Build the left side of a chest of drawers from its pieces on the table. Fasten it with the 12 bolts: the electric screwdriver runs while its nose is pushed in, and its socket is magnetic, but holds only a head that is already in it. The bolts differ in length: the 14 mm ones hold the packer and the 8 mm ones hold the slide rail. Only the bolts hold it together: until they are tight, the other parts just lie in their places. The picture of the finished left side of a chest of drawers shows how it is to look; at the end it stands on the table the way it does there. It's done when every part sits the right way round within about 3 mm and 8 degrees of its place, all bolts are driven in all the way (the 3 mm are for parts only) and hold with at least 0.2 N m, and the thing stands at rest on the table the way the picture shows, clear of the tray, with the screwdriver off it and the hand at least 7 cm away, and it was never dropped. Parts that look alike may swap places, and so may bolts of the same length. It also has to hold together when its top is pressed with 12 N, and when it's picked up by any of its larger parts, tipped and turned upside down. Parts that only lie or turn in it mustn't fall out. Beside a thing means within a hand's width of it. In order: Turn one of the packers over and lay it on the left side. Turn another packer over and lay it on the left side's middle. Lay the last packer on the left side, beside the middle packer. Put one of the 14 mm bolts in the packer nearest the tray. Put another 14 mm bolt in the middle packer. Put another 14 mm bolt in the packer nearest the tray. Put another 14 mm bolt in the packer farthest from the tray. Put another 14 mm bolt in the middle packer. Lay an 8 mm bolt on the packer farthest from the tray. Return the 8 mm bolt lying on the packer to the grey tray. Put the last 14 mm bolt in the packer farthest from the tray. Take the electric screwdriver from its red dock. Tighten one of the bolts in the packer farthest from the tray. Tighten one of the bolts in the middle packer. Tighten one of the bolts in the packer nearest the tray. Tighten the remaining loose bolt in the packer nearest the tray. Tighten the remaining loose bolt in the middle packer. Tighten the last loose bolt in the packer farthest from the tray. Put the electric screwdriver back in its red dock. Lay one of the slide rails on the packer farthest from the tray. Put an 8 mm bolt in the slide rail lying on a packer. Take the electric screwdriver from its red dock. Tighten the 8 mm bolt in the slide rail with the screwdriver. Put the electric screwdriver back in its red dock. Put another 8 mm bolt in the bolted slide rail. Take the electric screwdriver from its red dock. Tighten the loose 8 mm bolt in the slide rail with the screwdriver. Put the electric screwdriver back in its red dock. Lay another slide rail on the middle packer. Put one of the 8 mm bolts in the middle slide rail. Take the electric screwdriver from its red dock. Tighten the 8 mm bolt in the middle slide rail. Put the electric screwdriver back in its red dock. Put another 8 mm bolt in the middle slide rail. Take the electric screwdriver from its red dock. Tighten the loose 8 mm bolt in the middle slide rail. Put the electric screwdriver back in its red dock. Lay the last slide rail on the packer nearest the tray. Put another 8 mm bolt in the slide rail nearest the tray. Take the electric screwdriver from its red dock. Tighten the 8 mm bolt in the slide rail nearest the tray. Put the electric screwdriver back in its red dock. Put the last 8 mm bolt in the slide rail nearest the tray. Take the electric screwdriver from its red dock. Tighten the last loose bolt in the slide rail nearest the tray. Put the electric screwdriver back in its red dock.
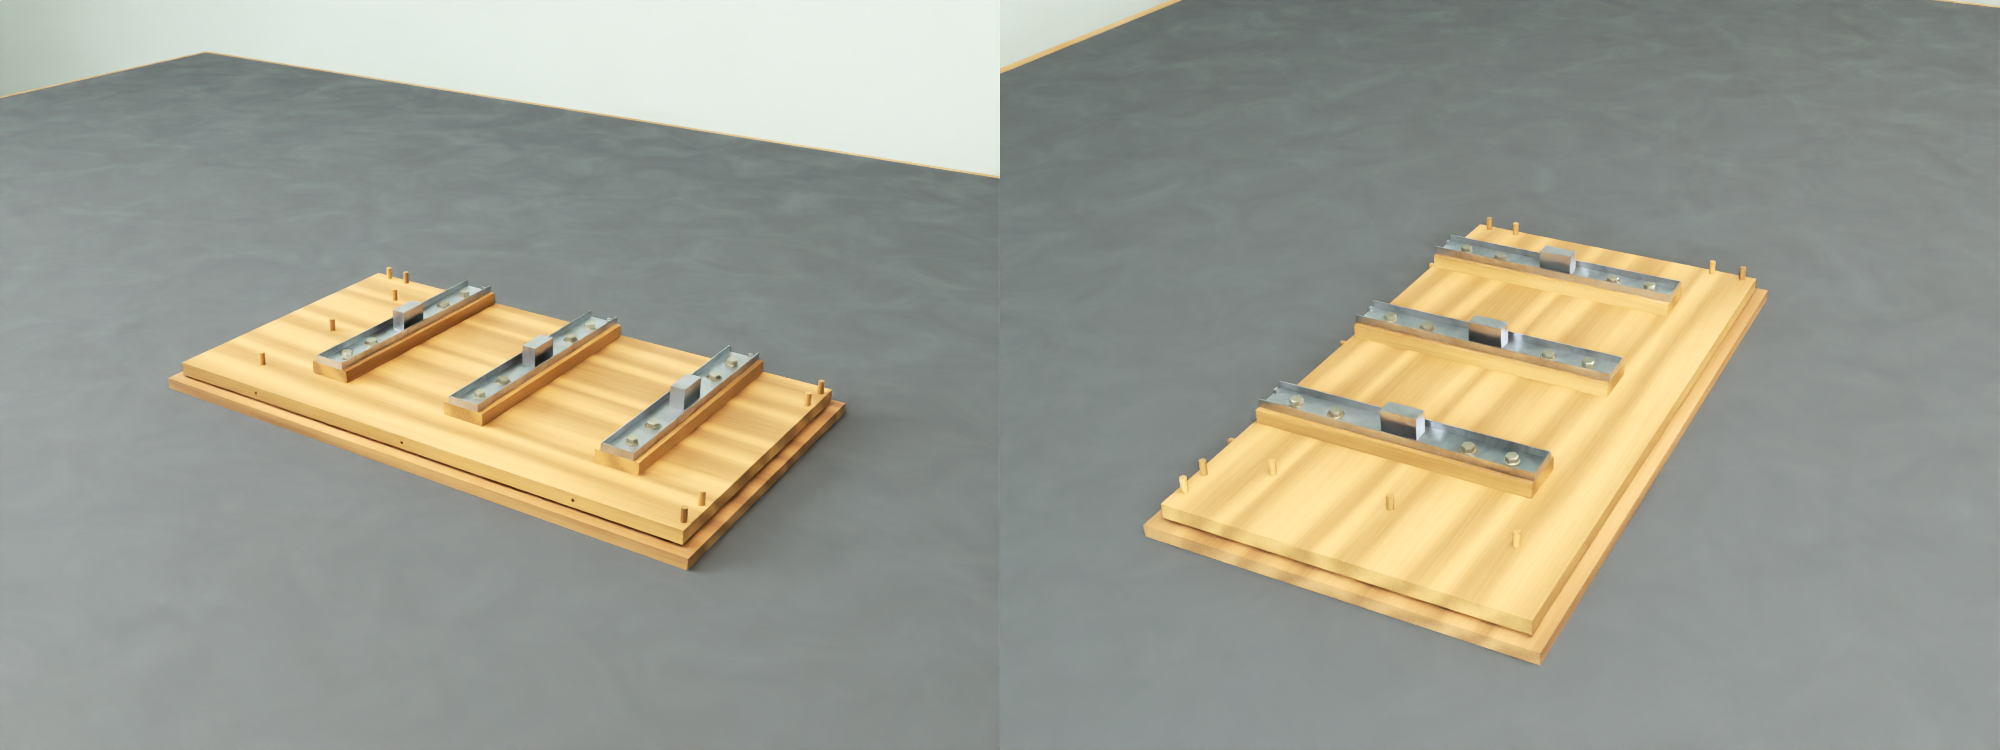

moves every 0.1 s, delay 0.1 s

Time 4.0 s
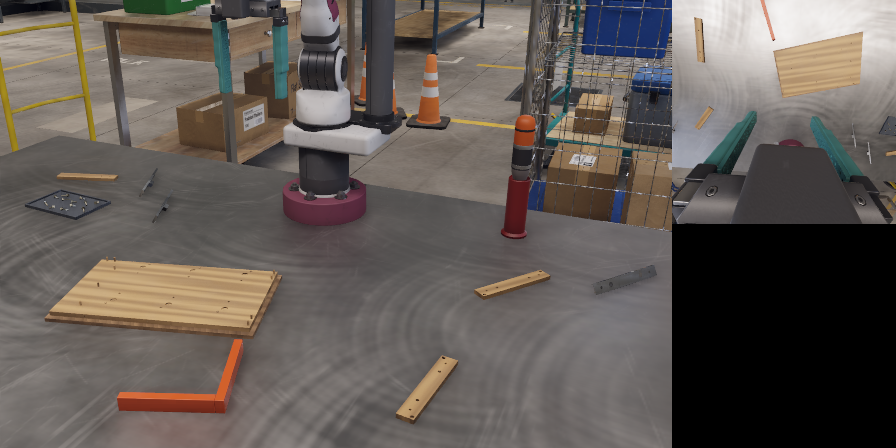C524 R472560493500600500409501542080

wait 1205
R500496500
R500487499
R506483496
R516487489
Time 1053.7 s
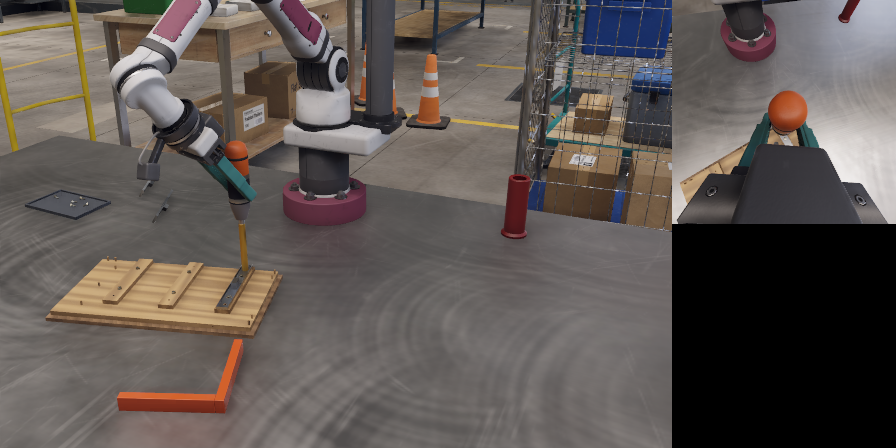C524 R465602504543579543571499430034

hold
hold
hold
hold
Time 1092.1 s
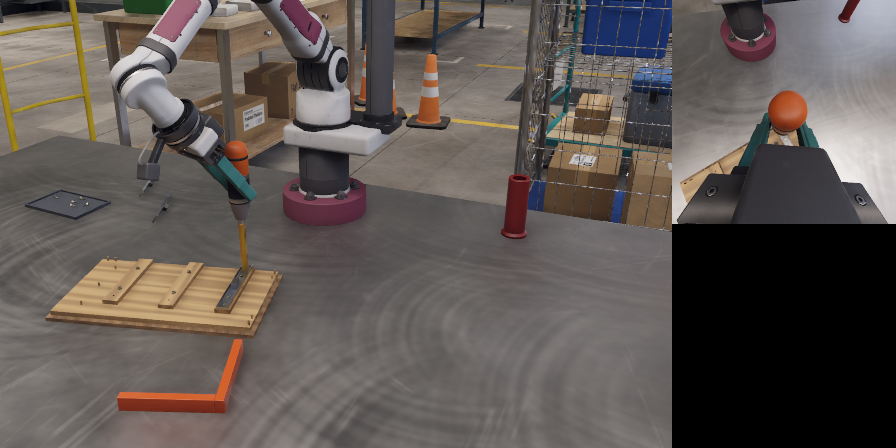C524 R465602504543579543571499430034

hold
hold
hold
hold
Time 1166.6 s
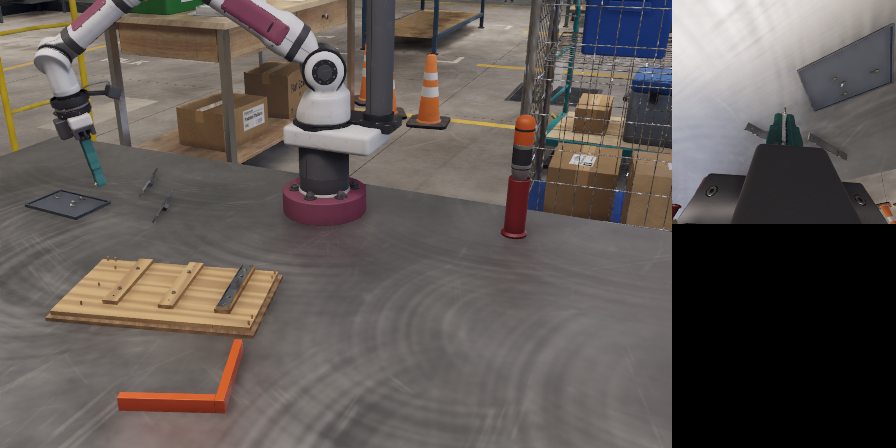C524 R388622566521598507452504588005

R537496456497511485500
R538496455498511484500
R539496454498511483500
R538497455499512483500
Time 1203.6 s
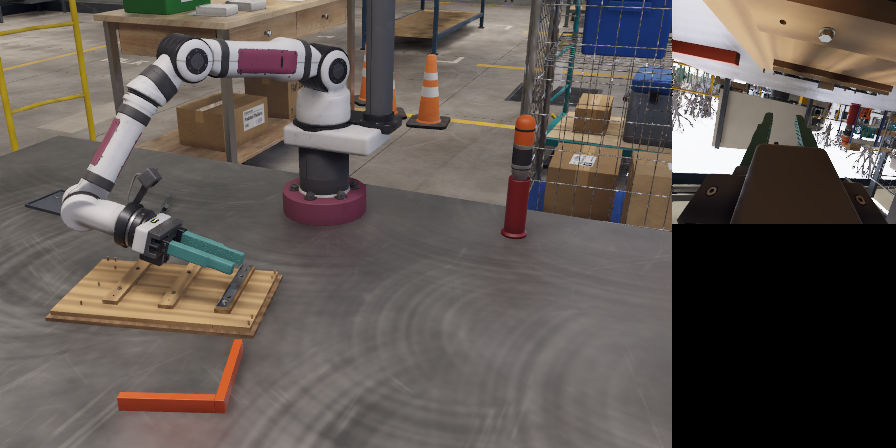C524 R471615480593529478513527595054

R541476524473483512500
R541479525471481512500
R542483525470478512500
R543486525469476512500
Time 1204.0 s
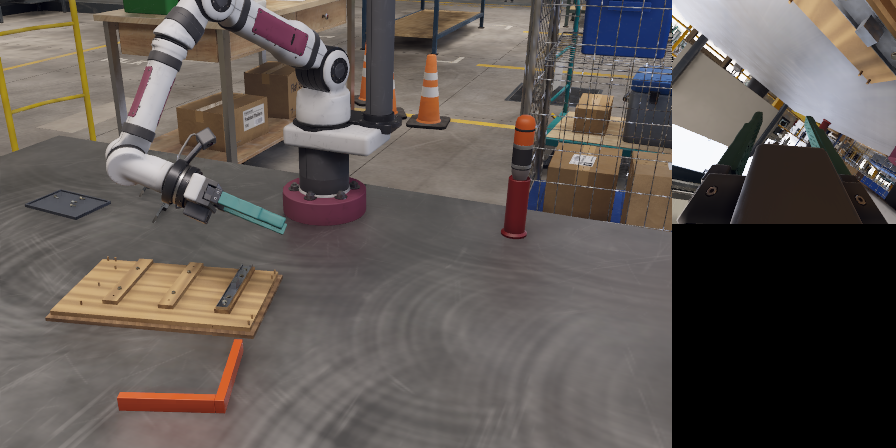C524 R486607489591539487485561578062

R543488524468475511500
R542488524467473510500
R541488525468472509500
R540488526469471508500
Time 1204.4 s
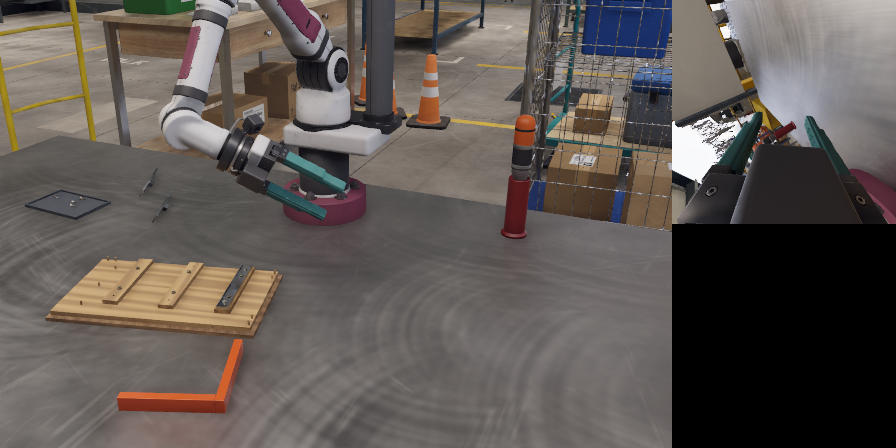C524 R505602500586550499452583530062

R540488525470469506500
R539489523471468505500
R540490522471468504500
R540490522472467502500
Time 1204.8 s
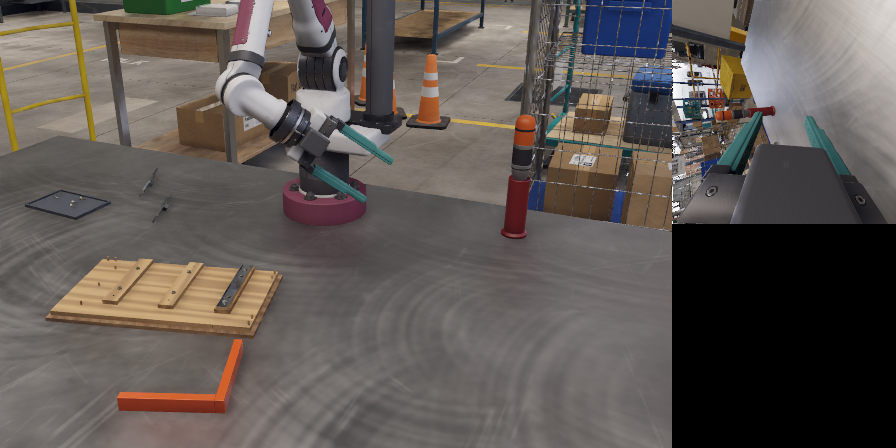C524 R522597510578561512445577469062

R539489522473466501500
R539487522474465500500
R541486523475465498500
R543486525476465497500
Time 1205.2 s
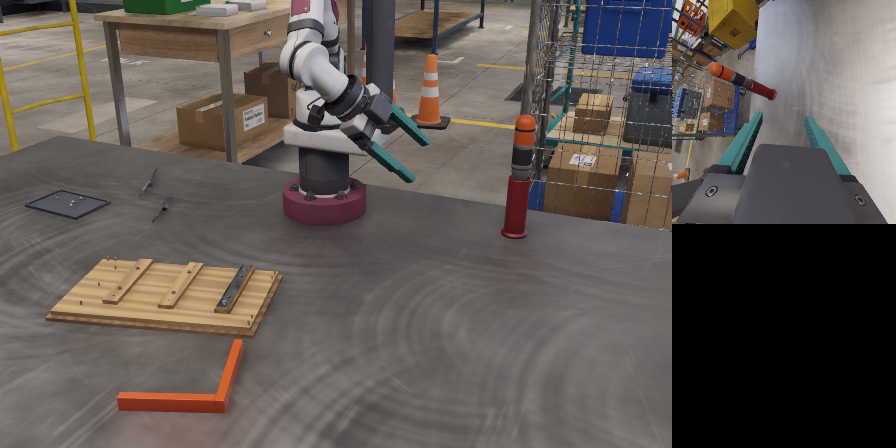C524 R540592519568569525473554420062

R543487526478464496500
R544488526480464495500
R545489525482465494500
R545490525484466493500
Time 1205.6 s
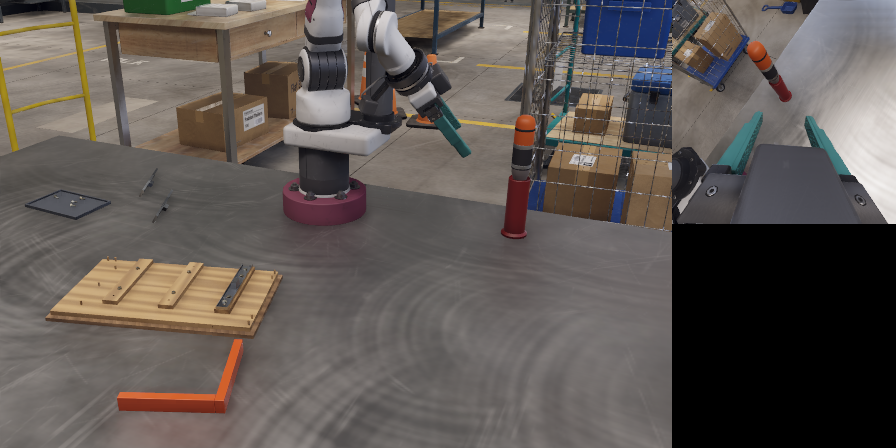C524 R558587531555576535523527406062

R544493524486468492500
R543498524487470492500
R541506523489472492500
R534515519492477493500
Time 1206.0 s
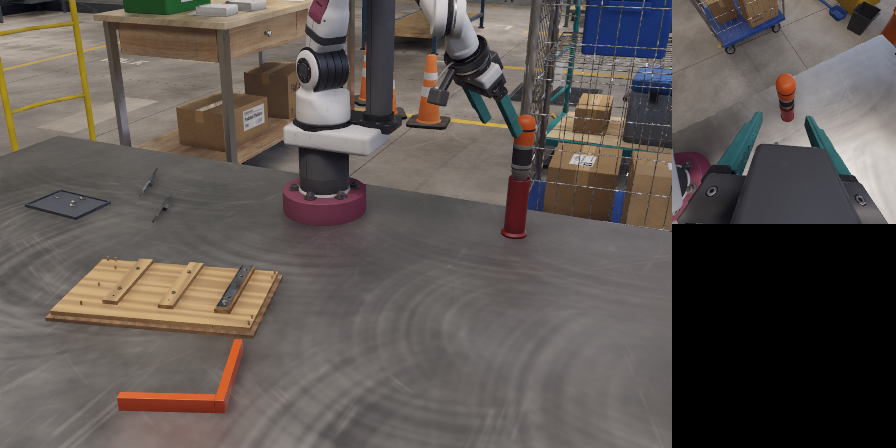C524 R578588542543579544567504426062

R519526511495487495500
R509531507498495497500
R507528508
R509522509
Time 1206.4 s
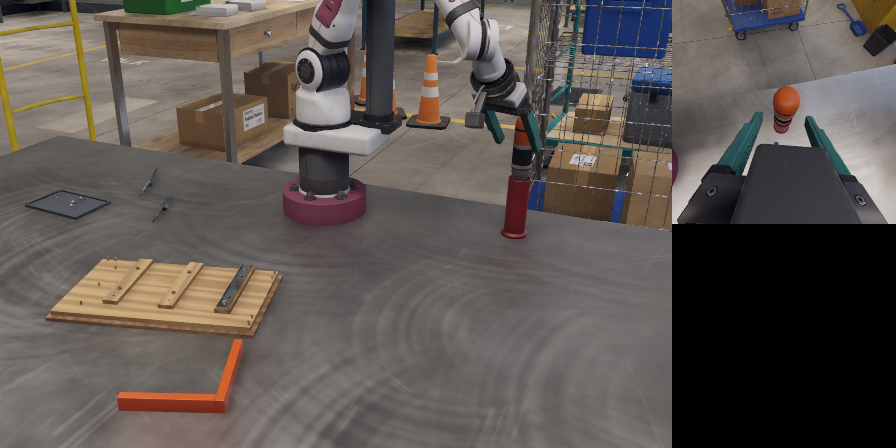C524 R583600546542579545573500432062

R509516508
R506512507500500500500
R504507504
R503504502
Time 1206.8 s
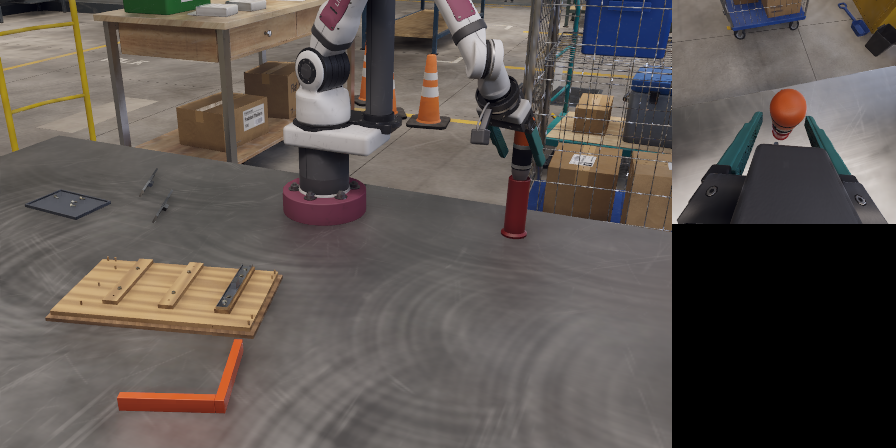C524 R586604549542579545573500432062

R502503501
R501502501500500500460
R501500500500500500460
R500499500500500500460
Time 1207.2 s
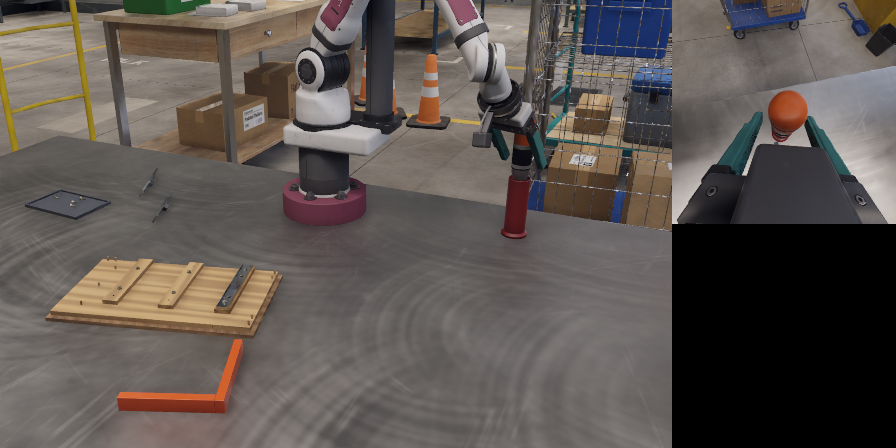C524 R586605549542579545573500432054

R500500500500500500460
R500500500500500500460
hold
hold
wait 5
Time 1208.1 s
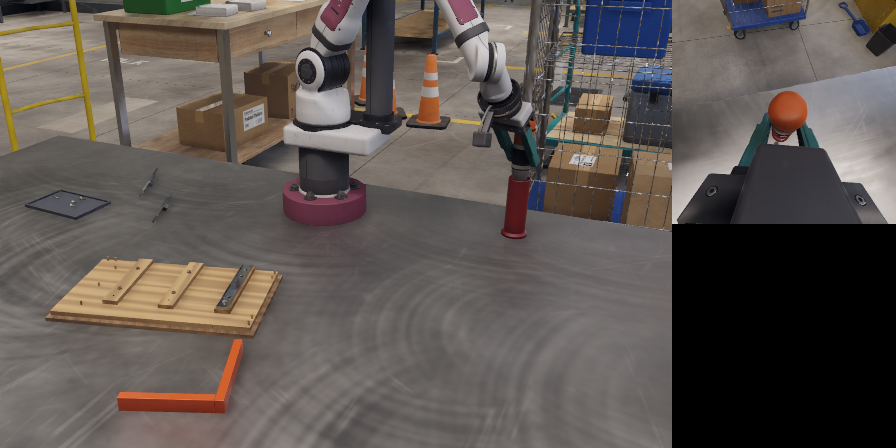C524 R586605549542579545573500432034

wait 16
R500497500
R500493500
R500486499
R499479499
R499472499
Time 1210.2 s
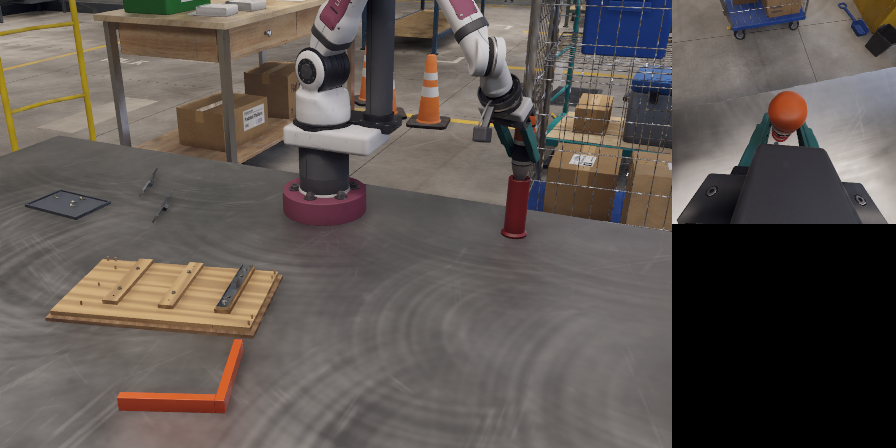C524 R586599549542579545573500432034

R500466499
R501462500
R501460501
R501462501
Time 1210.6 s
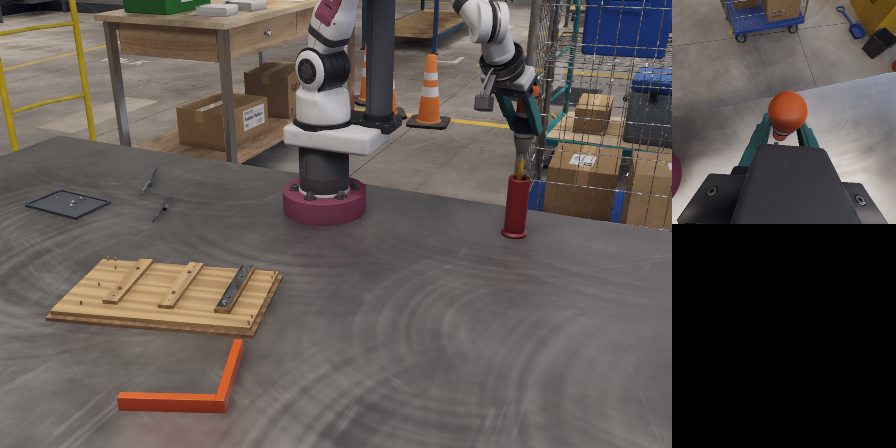C524 R586586549542579545573500432034

R500465500
R497463497500502500500
R491463493500504500500
R476472485500505501500
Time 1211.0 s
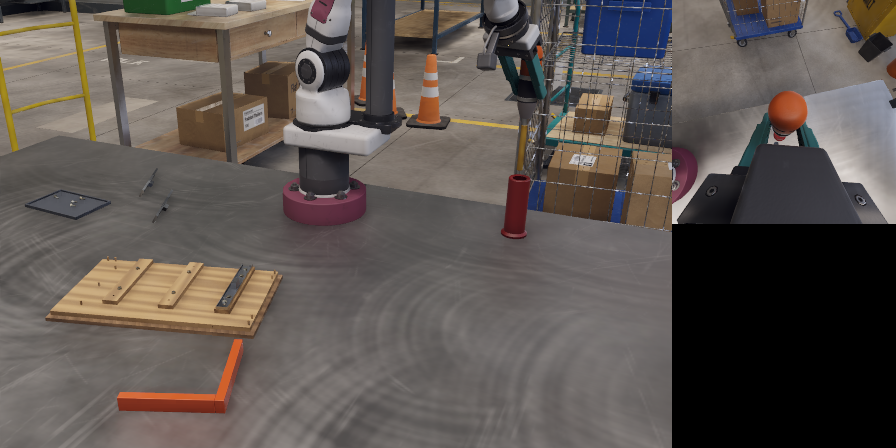C524 R585570548543579543572500430034

R462484478500507502500
R455494474499509502500
R453500473498510503500
R454503472499511503500
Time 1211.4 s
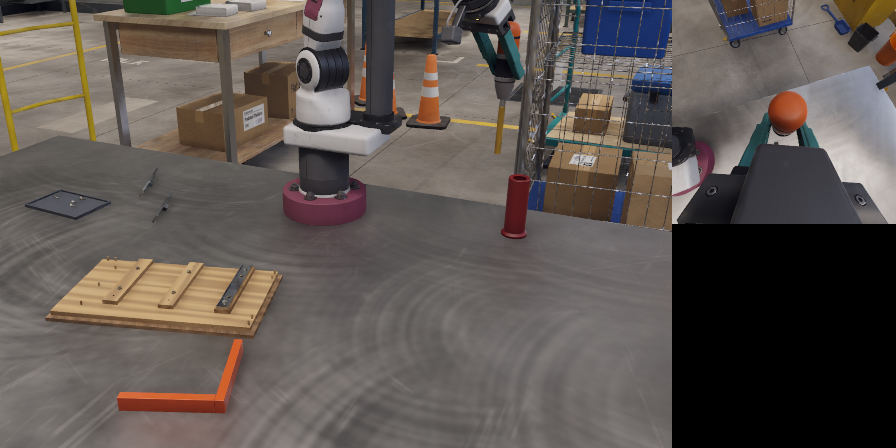C524 R566564537547581536561500421034

R455505472499511503500
R455507473499512503500
R454507473499513503500
R453508472499513503500
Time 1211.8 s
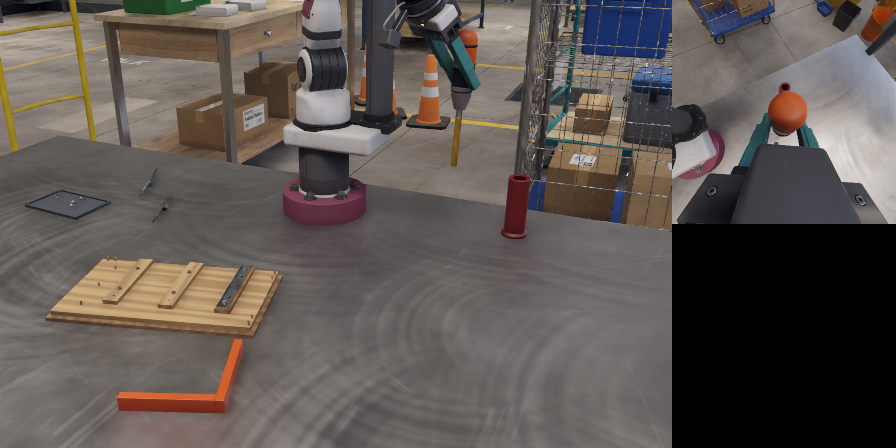C524 R549566526550582528548500412034

R454509472499513502500
R454508473499513502500
R453506473499514502500
R452506471499514501500
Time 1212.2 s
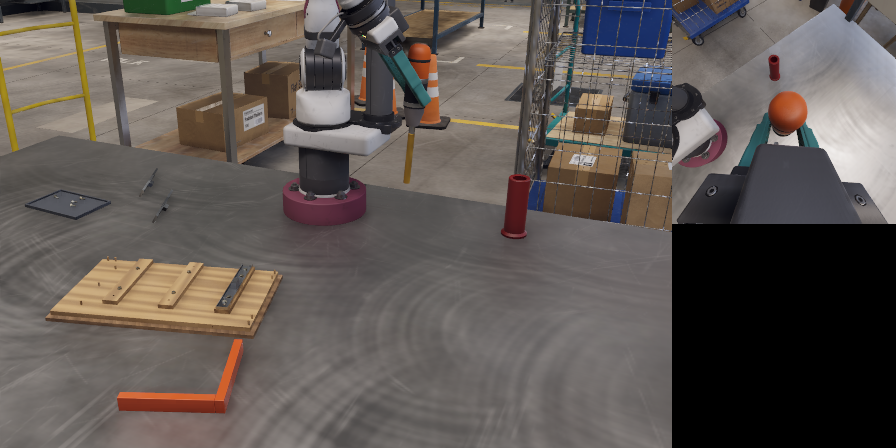C524 R529569515553583517530500404034

R452508469499514501500
R453508469499514501500
R454508471499514500500
R453509471499513499500
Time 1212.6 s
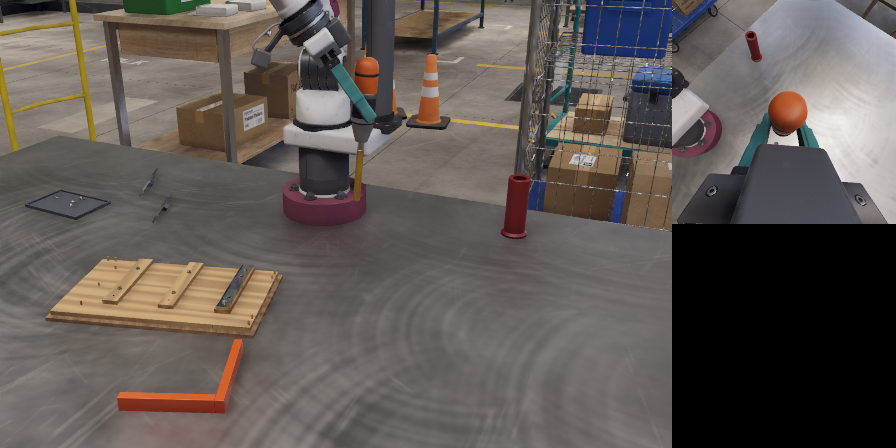C524 R509572502556583505509499400034

R453509471500513499500
R454510472500513500500
R454511472499513499500
R454513472499512499500
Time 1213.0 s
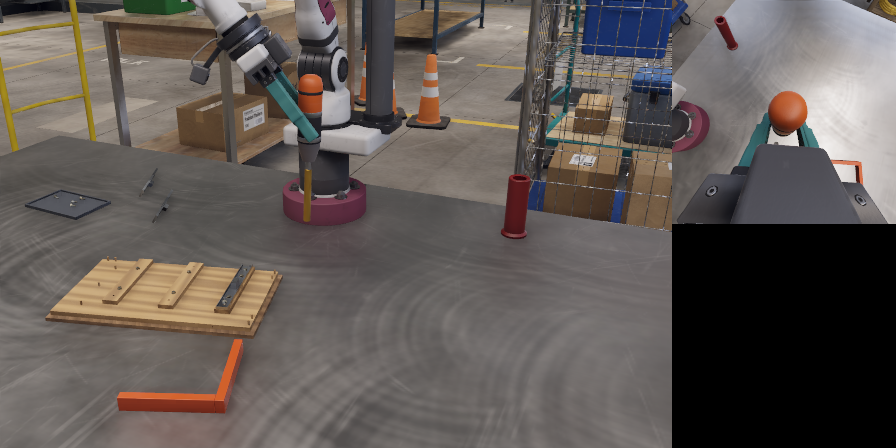C524 R487576488558581493488500401034

R454515472499511499500
R456519473499510498500
R460523476499510498500
R470529482500508499500
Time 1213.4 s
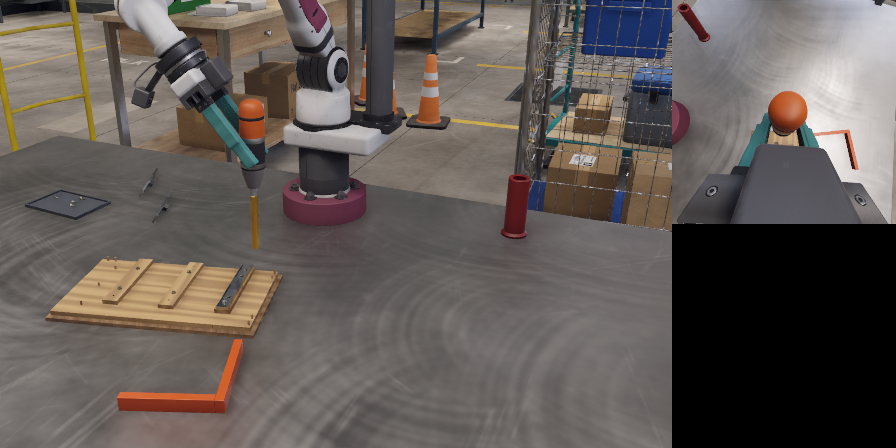C524 R470583478559579485475500403034

R481532488500506500500
R491527494499503500500
R497519498
R500511500
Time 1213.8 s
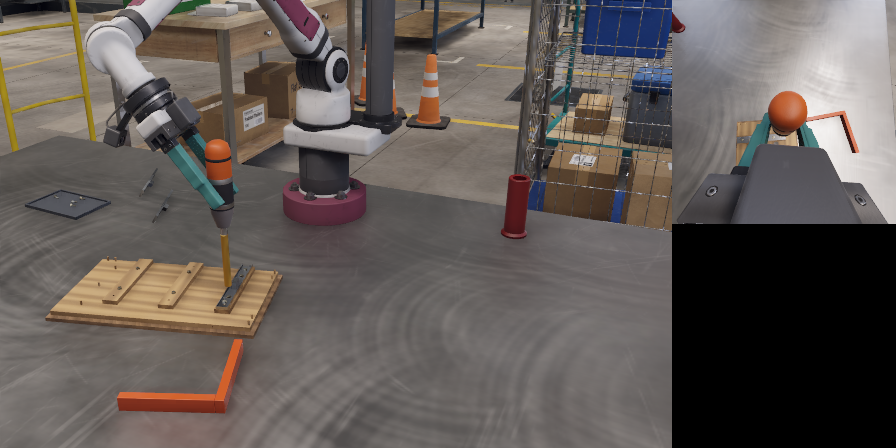C524 R463595474559579481469500405034

R500505500
R500502501
hold
hold
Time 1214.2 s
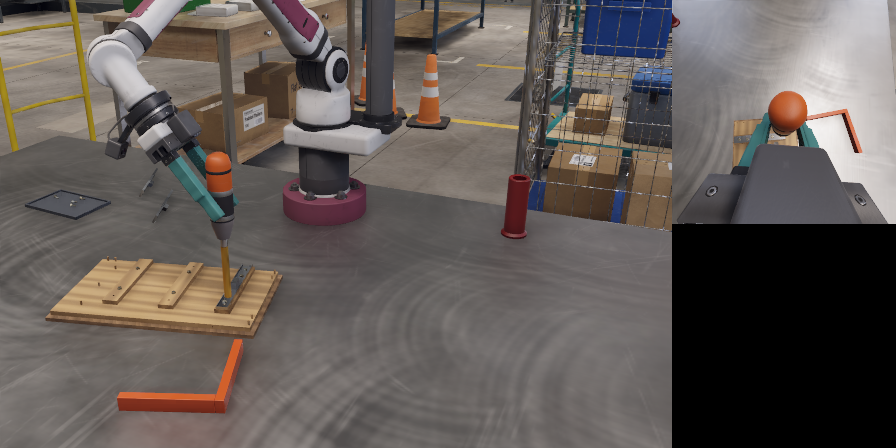C524 R463597474558579481469500405034

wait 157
R499499500
R497500500
R497501501
R497501501
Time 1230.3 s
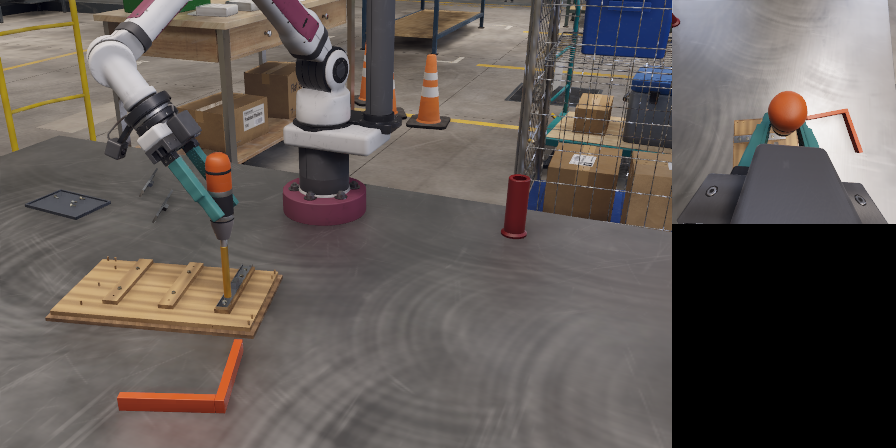C524 R463597474558579481469500405034

R497501501
R498501501
R499501501
hold
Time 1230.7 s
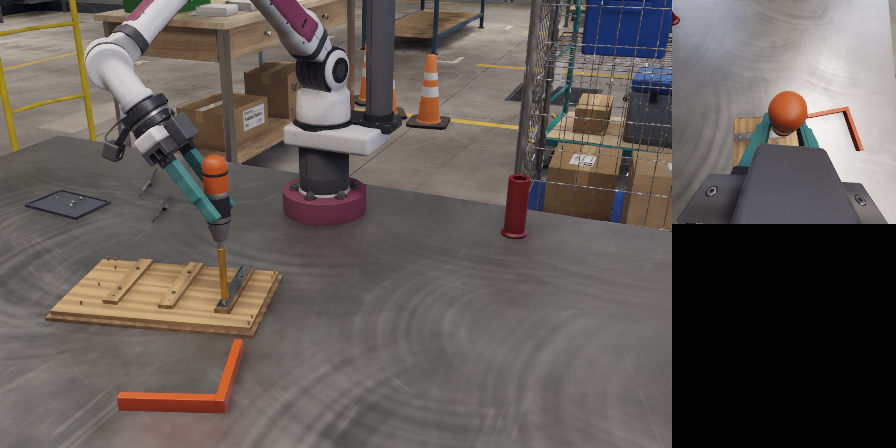C524 R462598474558579481469500405034

R499500500
R499501500
hold
hold
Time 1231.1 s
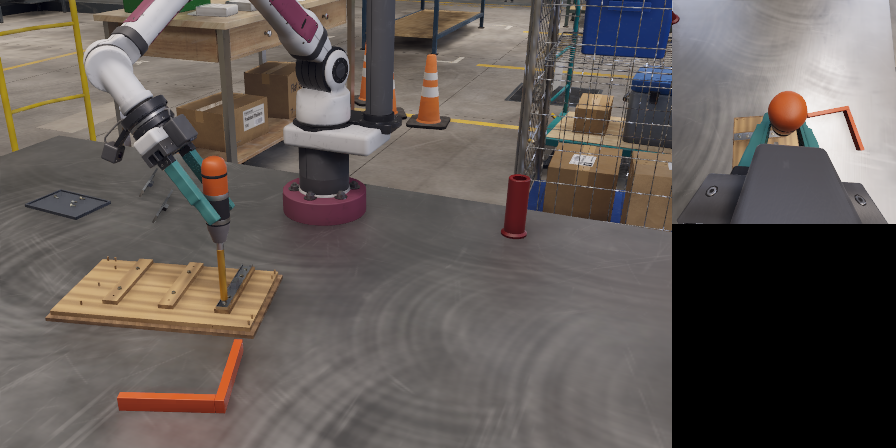C524 R461599474558579481469500405034

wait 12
R500500500
hold
R500500500
hold
R500500500
R500501500
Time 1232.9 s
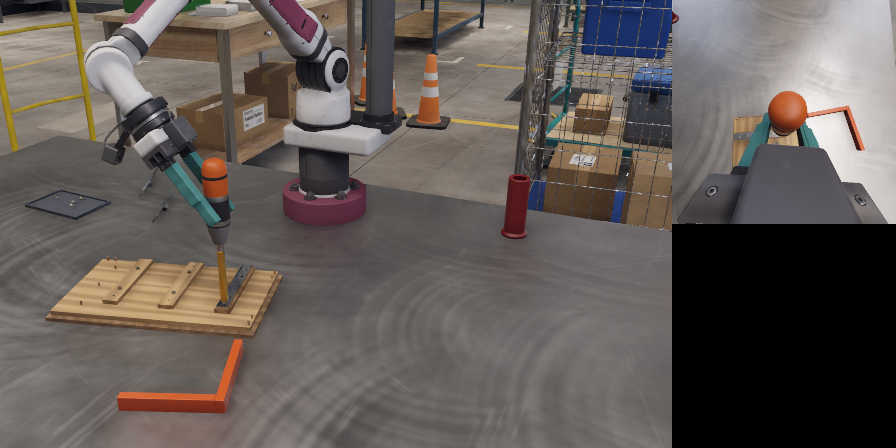C524 R461599474558579481469500405034

hold
R500500500
R500500500
R500501500
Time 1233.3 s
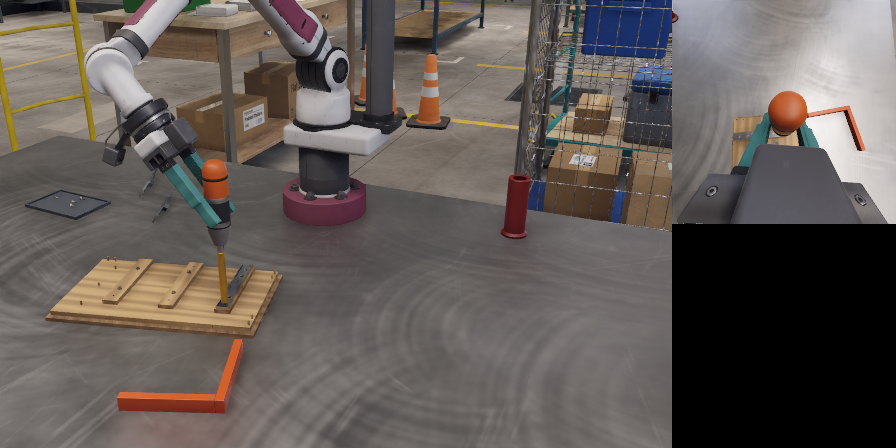C524 R462600474558579481469500405034

R499501500
R499502500
R500503500
R500504500
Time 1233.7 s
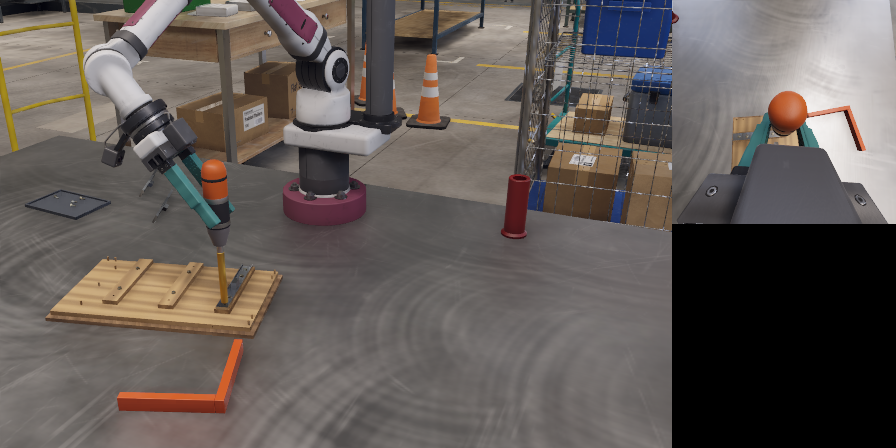C524 R461600474559579481469500405034

hold
R500504500
R499505500
hold
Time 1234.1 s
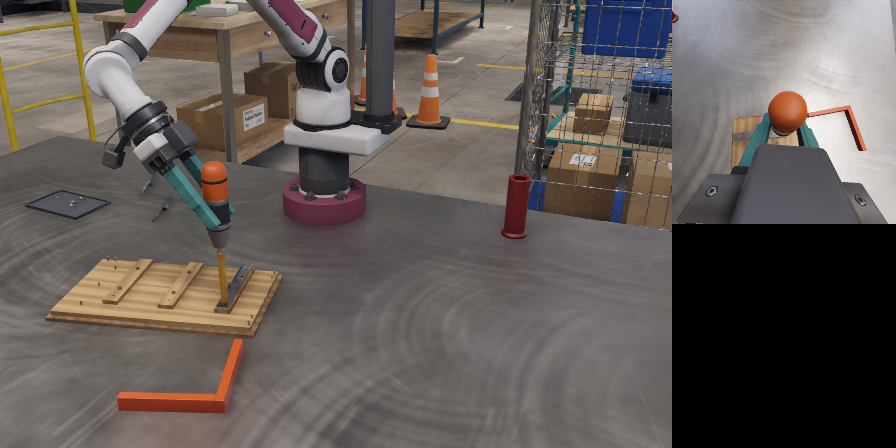C524 R461601474559578481469500405034

R500504500
hold
R501504501
R500504500
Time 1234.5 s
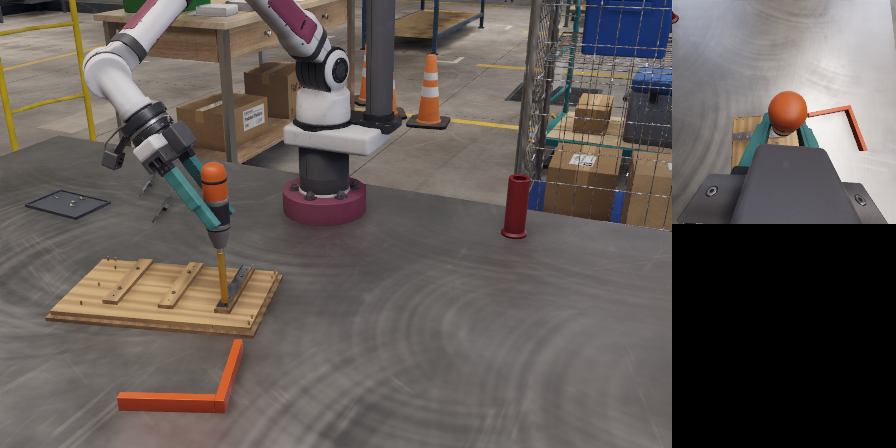C524 R461601475559579481469500405034

hold
hold
R500504500
hold
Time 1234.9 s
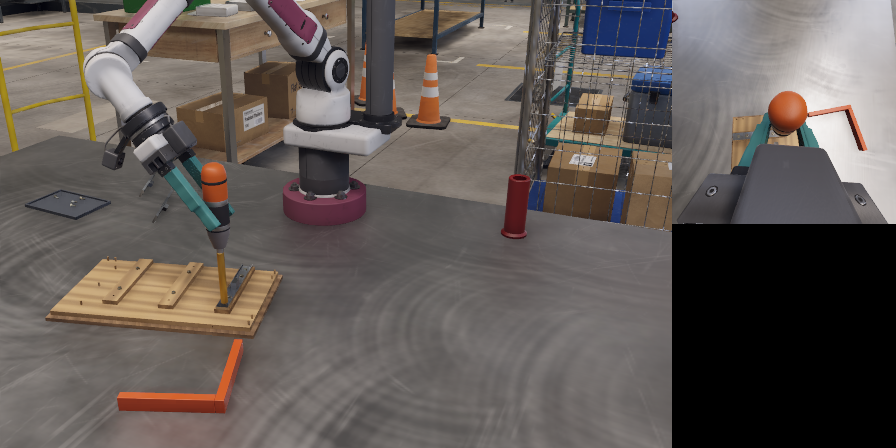C524 R461601474559579481469500405034

hold
R500504500
hold
hold
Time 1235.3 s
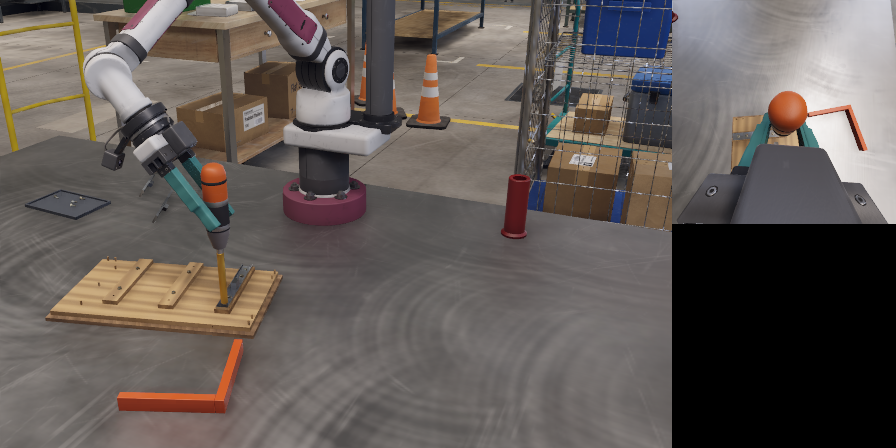C524 R461601475559578481469500405034

hold
hold
hold
R501504500
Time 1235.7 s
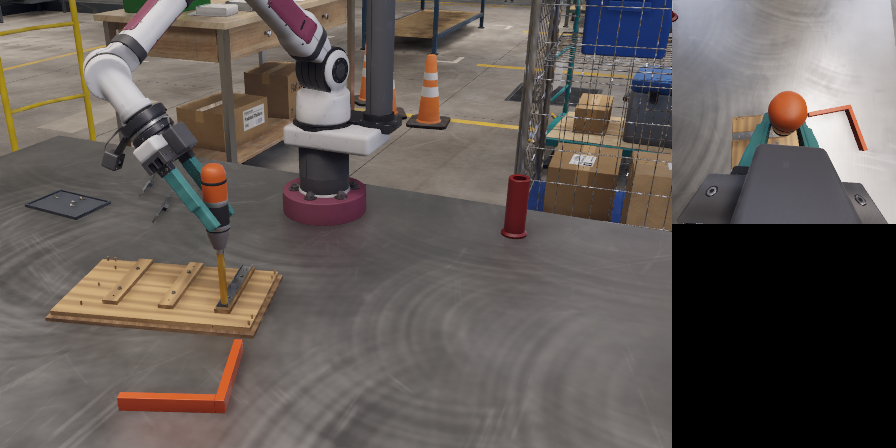C524 R461601475559578481469500405034

hold
hold
hold
R501504500
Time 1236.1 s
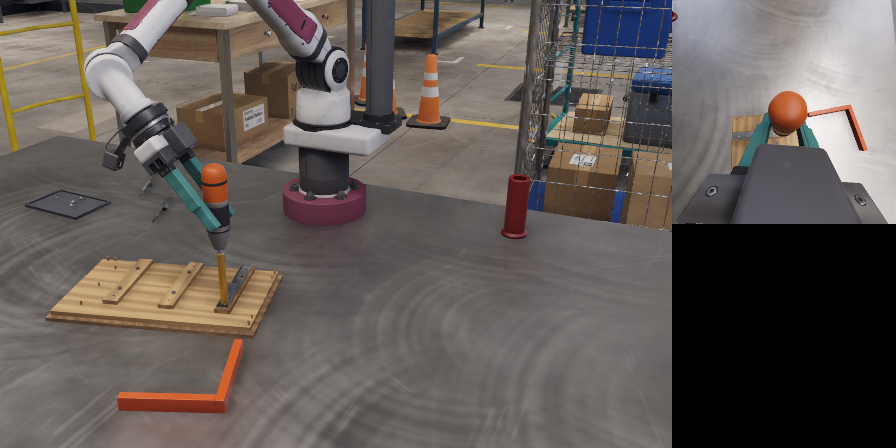C524 R461601475559579481469500405034

hold
R501504501
hold
R500504500
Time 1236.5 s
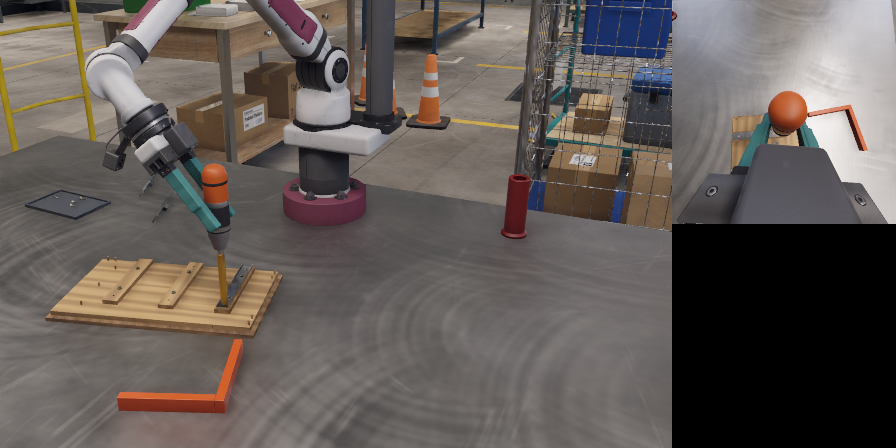C524 R461601475559579480469500405034

hold
R500504500500500501500
hold
hold
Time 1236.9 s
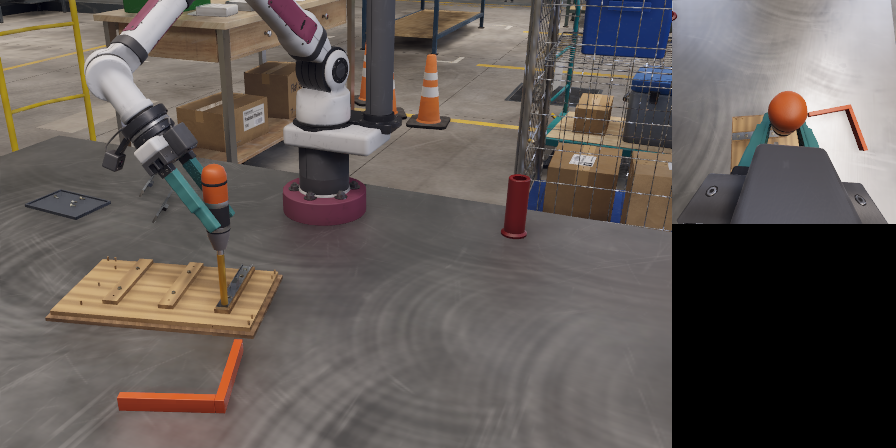C524 R461602475559579480469500405034

R500503500
hold
hold
hold
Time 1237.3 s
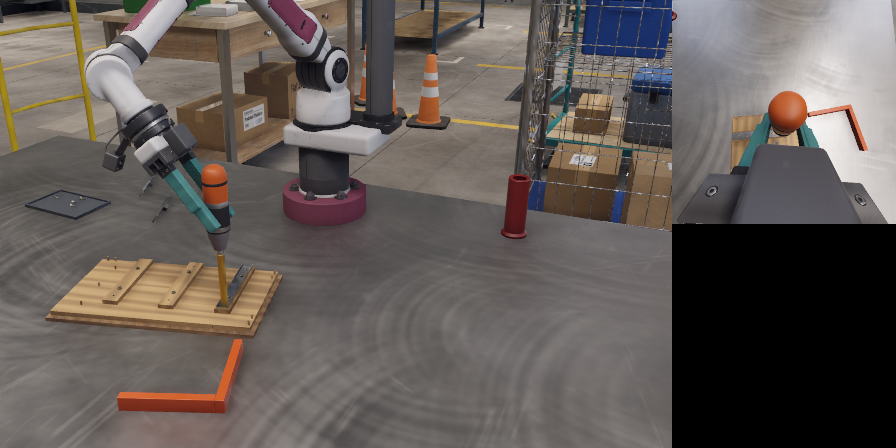C524 R461602475559579481469500405034

hold
hold
hold
R500503500
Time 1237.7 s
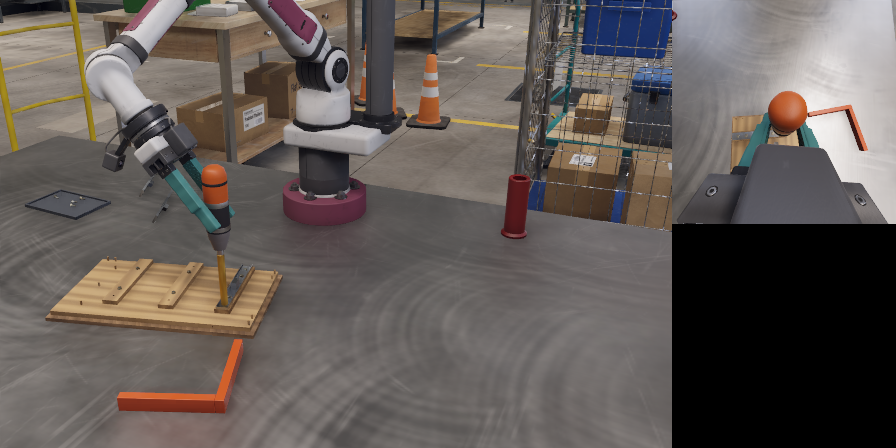C524 R461602475559579481469500405034

hold
hold
hold
hold
